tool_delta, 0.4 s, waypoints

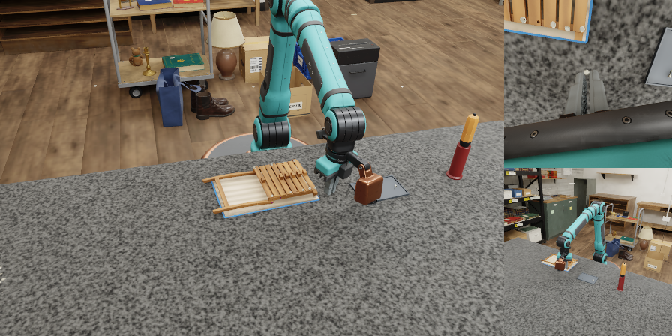R 220 784 989, -5 99 12, 79 -4 61, 6. Base. Camera 855, 0 58 81, 100 0 0

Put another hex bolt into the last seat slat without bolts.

R555449508492535538494 B500500500
